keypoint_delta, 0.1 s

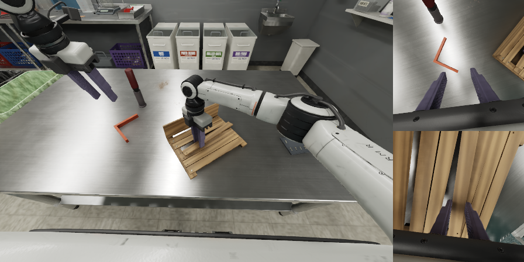R 11 490 335, 9 99 -14, 61 -16 -77, 30. L -316 272 377, 5 98 20, 98 -1 -20, 56. Base. Head 2 51. Camera 528, 0 78 63, 100 0 0

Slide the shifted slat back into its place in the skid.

R499494499499498500490502508 B500500500 E500500
